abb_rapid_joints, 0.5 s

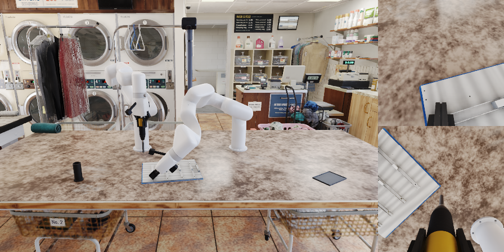R joints 41 -54 -21 152 -17 79 65, 295 -279 247, 0 2 -100, -57 -82 -1, 35. L joints -103 -66 123 88 109 72 -113, 530 -185 39, -8 -70 -71, -99 12 -1, 0. Camera 1715 -6 627, -96 0 -27, 0 100 0
T_ROB_R: MoveAbsJ [40.6,-53.6,-21.5,152.3,-16.8,79.3,65.4], vmax, fine, tool0;
T_ROB_R: g_MoveTo 35.2;
T_ROB_L: MoveAbsJ [-102.7,-65.5,122.7,87.8,108.8,71.7,-112.6], vmax, fine, tool0;
T_ROB_L: g_MoveTo 0.0;

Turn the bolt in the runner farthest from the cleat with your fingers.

T_ROB_R: MoveAbsJ [40.6,-53.6,-21.4,152.1,-16.7,79.5,65.4], vmax, fine, tool0;
T_ROB_R: g_MoveTo 0.0;
T_ROB_L: MoveAbsJ [-101.1,-64.3,122.7,89.7,109.4,69.2,-111.0], vmax, fine, tool0;
T_ROB_L: g_MoveTo 15.0;
